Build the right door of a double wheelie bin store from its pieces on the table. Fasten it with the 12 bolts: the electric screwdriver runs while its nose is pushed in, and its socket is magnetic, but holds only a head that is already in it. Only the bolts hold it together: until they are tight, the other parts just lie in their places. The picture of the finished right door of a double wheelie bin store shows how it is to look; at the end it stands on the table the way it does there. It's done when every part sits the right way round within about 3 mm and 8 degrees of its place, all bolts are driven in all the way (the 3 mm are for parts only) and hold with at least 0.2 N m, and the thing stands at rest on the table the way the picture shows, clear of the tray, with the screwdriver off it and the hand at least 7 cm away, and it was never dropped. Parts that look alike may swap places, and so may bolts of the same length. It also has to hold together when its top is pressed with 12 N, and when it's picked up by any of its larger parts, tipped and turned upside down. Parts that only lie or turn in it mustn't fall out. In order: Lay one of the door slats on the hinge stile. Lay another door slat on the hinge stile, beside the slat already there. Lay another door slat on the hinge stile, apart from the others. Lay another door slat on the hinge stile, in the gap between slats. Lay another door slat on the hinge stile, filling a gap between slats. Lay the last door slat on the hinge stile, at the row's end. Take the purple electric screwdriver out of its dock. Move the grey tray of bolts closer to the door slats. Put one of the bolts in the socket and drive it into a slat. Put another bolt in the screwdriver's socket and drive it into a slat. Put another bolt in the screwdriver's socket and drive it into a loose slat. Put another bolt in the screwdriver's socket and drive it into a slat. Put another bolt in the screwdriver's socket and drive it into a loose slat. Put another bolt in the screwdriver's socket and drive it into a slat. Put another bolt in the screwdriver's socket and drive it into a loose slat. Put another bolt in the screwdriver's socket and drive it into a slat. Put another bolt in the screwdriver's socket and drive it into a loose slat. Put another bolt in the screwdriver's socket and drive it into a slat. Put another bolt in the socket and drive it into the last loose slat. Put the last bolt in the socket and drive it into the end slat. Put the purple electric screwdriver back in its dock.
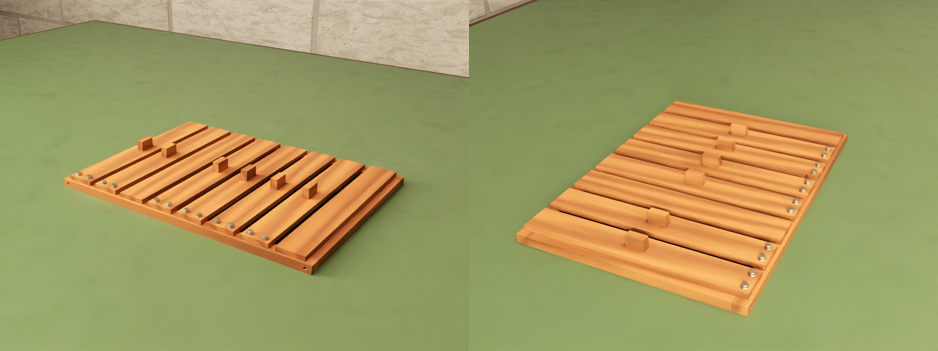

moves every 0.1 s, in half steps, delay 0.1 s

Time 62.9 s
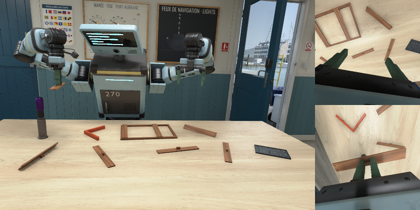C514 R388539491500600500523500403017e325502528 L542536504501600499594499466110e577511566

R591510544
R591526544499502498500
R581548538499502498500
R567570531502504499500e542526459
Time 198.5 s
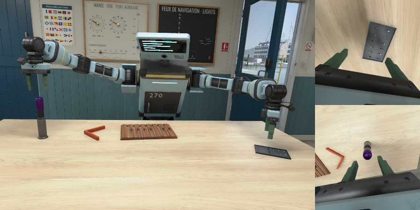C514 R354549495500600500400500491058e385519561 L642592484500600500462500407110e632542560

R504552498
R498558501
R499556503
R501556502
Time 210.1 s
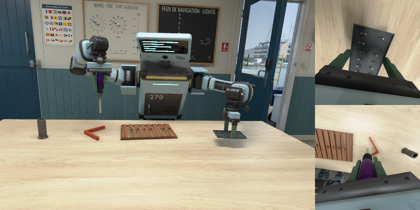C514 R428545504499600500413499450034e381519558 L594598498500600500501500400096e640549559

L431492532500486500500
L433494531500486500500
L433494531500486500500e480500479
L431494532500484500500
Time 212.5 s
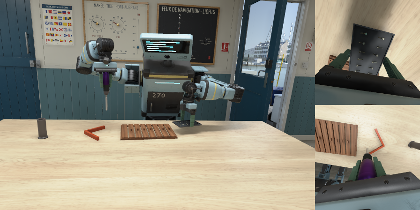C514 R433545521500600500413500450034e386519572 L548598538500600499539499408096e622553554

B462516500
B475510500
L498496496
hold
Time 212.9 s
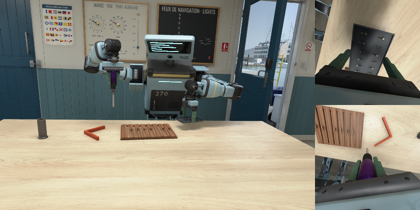C514 R438544537500600499413500450034e391519590 L553598554500600499539499408096e627553572

hold
hold
hold
hold
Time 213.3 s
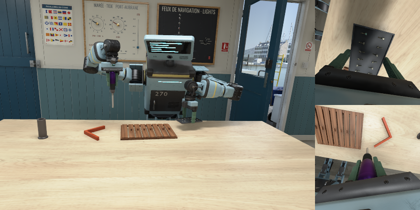C514 R437545535500600500413500450034e391519589 L553598552500600500539499408096e627553571

hold
hold
hold
hold
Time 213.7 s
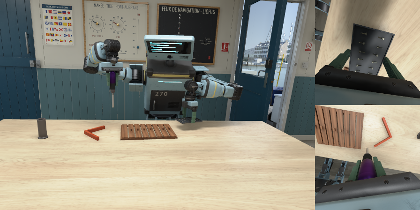C514 R437545535500600500413500450034e391519589 L553598552500600499539499408096e627553571

hold
L500500500
L500510500
L501520502
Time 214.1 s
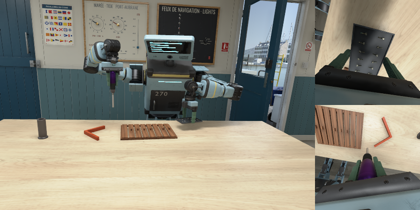C514 R437545535500600500413500450034e391519589 L553600553500600499539499408096e627553571

L501524502
L500526500
L500526500
L499522503
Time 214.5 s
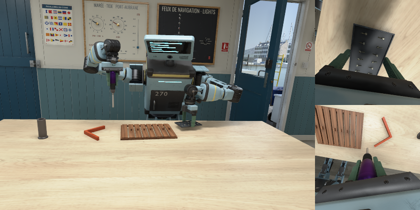C514 R437545535500600500413500450034e391519589 L553606552500600499539499408096e627556572

L501516502
L500508500
L500504500
L498502501
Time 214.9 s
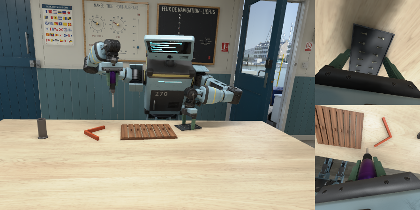C514 R437545535500600500413500450034e391519589 L553610553500600499539499408096e627559572

L499500503
hold
L498500501
hold
hold
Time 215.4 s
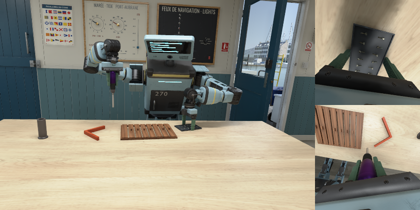C514 R437545535500600500413500450034e391519589 L553611553500600500539500408096e627559572

hold
L498504501497500499514
hold
hold
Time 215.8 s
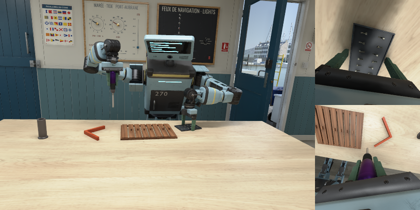C514 R437545535500600500413500450034e391519589 L552611553500600499538499408110e627559572

hold
L501496502
L501482502
L503468501
L502464499
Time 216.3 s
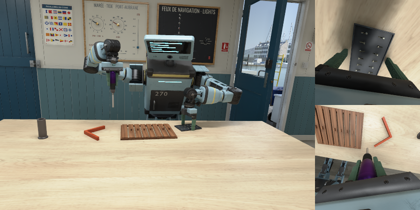C514 R437545535500600500413500450034e391519589 L552608553500600499538499408110e627558572

L500472500
hold
hold
L500500500
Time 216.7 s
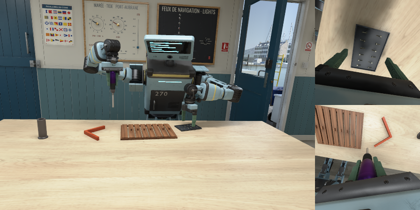C514 R437545535500600500413500450034e391519589 L553604553500600499539499408110e627556572

hold
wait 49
R505498502500494500500 L500496500500498500460
R518502504500480500500 L496484502500496500460
R531504509500464500500 L492478502497486499460
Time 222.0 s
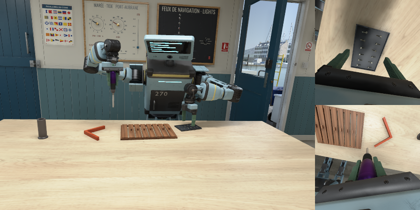C514 R439545536500600500417500445034e391519589 L552602553500600499540499408086e627555571

R546502515500448500500 L489484501492464497460e489486492
R555502517500438500500 L487494502486444498460
R560502517500434500500 L487500502484436499460
R560504517500434500500 L489502501484436499466
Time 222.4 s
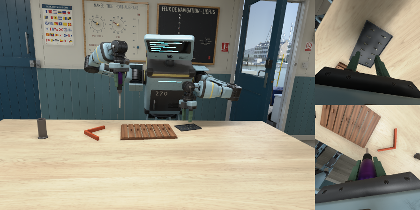C514 R450546539500600500448500415034e394518585 L550600553503600491569491429028e624554570

R559504515500434500500e521490476 L488502499483436502500
R559506515500434500500 L487502500480436505500e483484488
R560506517500434500500 L487502502480436505500e482476487
R562506521502434499500 L487498502481436507500e480480487
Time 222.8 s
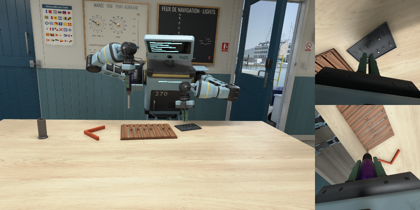C514 R461547542500600500488500401034e398517581 L547601553507598481592486464007e621554568

R561506519502434499500 L487500502480438510500e479480488
R561508519500434500500 L487502502479438511500e479478488
R558506518499434498500 L489502501478438513500e477476489
R559506520499434498500 L489504501479444513500
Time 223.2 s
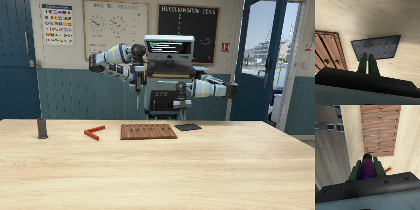C514 R476549547500600500543500410034e406515572 L544601553512594469598493517007e615548565

R559506520500434500500e538496470 L492512502487464509500
R555510515500442500500 L495516503494482505500
R538516510500460500500
R520518504500480500500 L500502500500498500500
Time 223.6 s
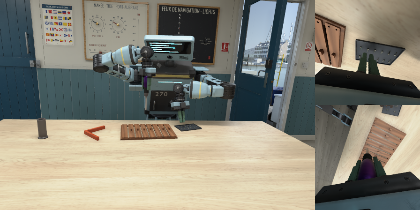C514 R487552550500600500575500434034e414516566 L543603553513593465594500535007e613550564

R505510502
R502502499500498500500
R500498500
hold
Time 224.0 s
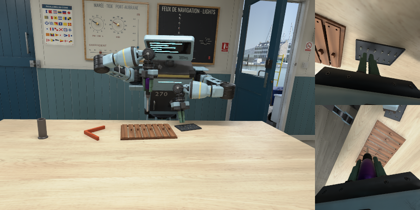C514 R487554550500600500578500437034e414516566 L543603553514593466594499535007e613550564

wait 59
L500502500
L500510496
L501518493
L502524490500502500500e506504504
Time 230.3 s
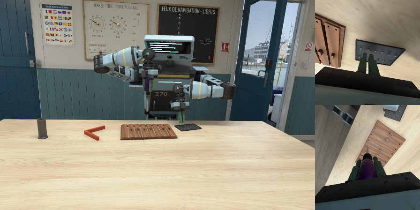C514 R487554550500600500578500437034e414516566 L543604553514593466594499535007e613551564

L504524491
L504520494
L503514496
L501506497
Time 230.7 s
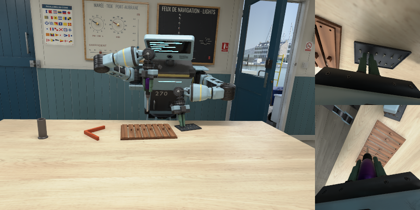C514 R487554550500600500578500437034e414516566 L544609551513593466594499534007e614552565

hold
hold
L500502500500500500493
hold
hold
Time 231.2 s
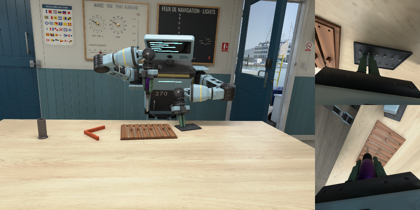C514 R487554550500600500578500437034e414516566 L544609551513593465594499534002e614553565

hold
hold
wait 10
R502500499501500497500
R508504498501500488500 L500492504
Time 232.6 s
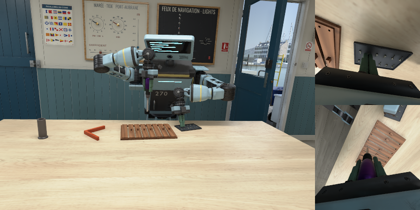C514 R487554550500600500578500437034e414516566 L544609551513593465594499534002e614553565

R515510499501500479500 L497480508501498502500
R522516500501500470500 L496470509502490517500
R529518499501500462500 L496470509505478533500
R532520497501500457500 L496474506513466549500
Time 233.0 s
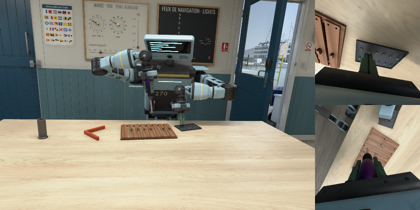C514 R491556550517599501577487437034e410520567 L543605552507594467592507539002e616552565

R532520497500500455500e459542525 L495478503520458562500e579530546
R530520498501500457500 L498480501525454564500
R530516501501500457500 L501482502531456563500
R529516499501500457500 L505488502537456560500
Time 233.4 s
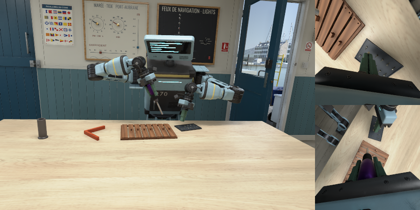C514 R499561549551586501567461437034e400532573 L543599553469593481561534571002e635560578

R529518499501500457500 L509496500542458557500
R529516499501500457500 L509500500547460555500e555534569
R527514500500500455500 L511502499552462555500
R525514501501500457500 L513502500556466550500
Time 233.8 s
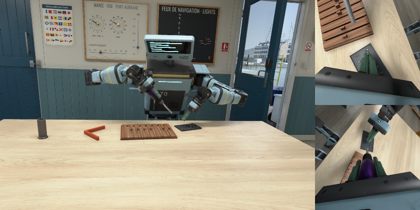C514 R504565549573569502554445437034e396540578 L545599553440580495527526593002e644566589

R525516501502500459500 L514504502559472547500
R520522499501500466500 L504504503555478539500
R513528498500500478500 L492508502549484531500
R506528499e496514506 L478506504530492519500
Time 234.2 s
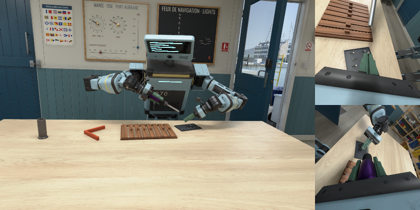C514 R509570549589546502536432436034e392551583 L546600553416554511504485599002e648575600

R503522501 L471502505
R499512503 L479500506
hold
hold
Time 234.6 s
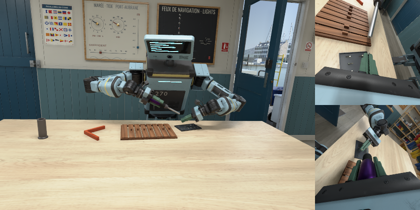C514 R509573549589545502536432436034e392552584 L542601554415551513503481598002e647577599

L500500500
hold
hold
hold
R500498500499500498500
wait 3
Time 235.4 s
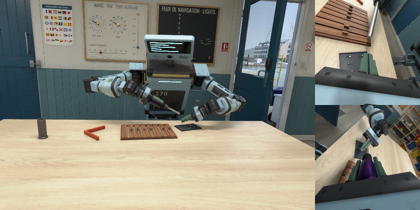C514 R509573549590544502535431436034e392552584 L542601554415551513504481598002e646577599

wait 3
R503498501503500501500
R511490504507504510500
R521480507513508525500
R535470512517512538500
R542462513519516547500
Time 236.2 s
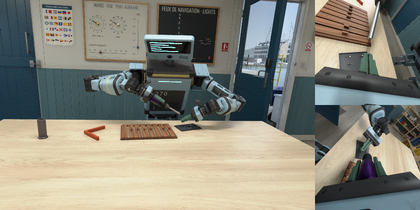C514 R513571550583555502541441431034e397545576 L542601554415551513504481598002e646577599

R547462513520520553500e590406417
R549466513519524555500
R555470513517526556500
R562472512514528555500
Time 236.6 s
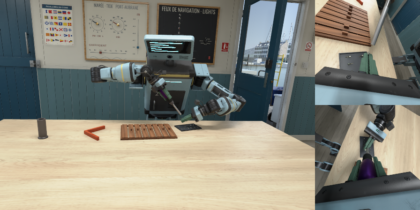C514 R521564553560580501547465419034e413530563 L542601554415551513504481598002e646577599

R566478512512530555500e657404464
R566486516509530554500
R563492518505528551500
R558496518502526544500
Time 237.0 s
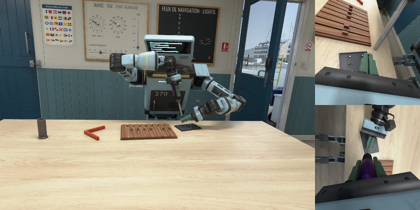C514 R535560555523597501537492408034e445511554 L542601554415551513504481598002e646578599

R542502513501518529500e600470513
R518510504499508512500
hold
R497504499
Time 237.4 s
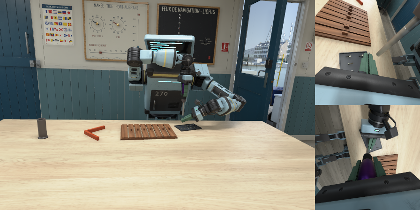C514 R544561558500600500525500403034e466504556 L542601554415551513504482598002e646577599

hold
hold
hold
hold
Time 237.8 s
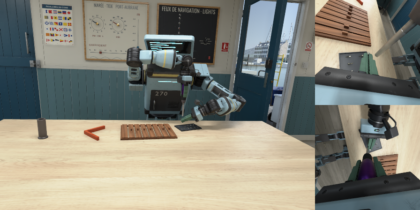C514 R544561558500600500526500403034e466505556 L542601554415551513504481598002e646577599

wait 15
R500498500501500502500
hold
hold
hold
